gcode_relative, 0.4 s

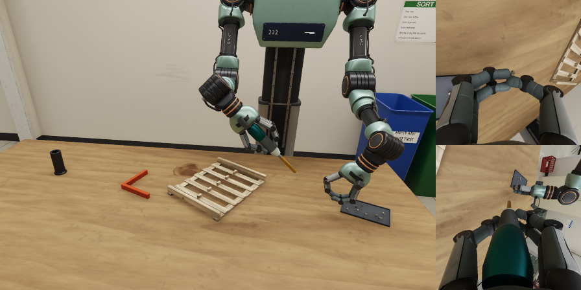R 534 -79 245, 0 71 -71, -6 70 71, 21, tips 0 -20 145, 12 19 146, -12 17 146. L 508 142 59, -8 -47 -88, -23 -85 47, 0, tips 0 6 128, 12 -5 129, -12 -3 130. Base. Camera 1306 -138 605, -90 -11 -43, -13 99 1

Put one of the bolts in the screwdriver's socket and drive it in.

T1 G91 G1 X0.0 Y0.0 Z0.0 A0.0 B0.0 C0.0 S6.5
T2 G91 G1 X16.5 Y-66.5 Z9.4 A-11.2 B-16.1 C-13.3 S0.0
